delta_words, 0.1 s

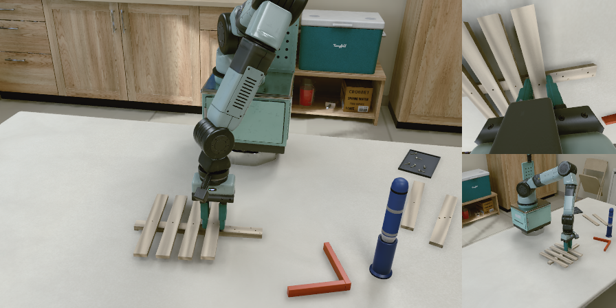R -32 650 863, 0 100 0, 100 0 -8, 30. Camera 682, 1 47 88, 100 -1 0

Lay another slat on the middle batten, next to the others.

R left 1 down 2 away 1 close 30
